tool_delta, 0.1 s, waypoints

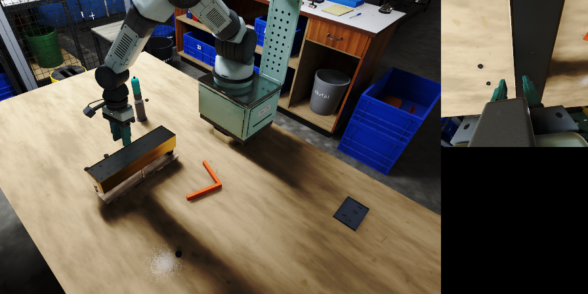R -303 639 704, -4 99 -14, 83 -4 -55, 36. Camera 790, 3 68 73, 100 -4 0

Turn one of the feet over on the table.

R500466501494486487500
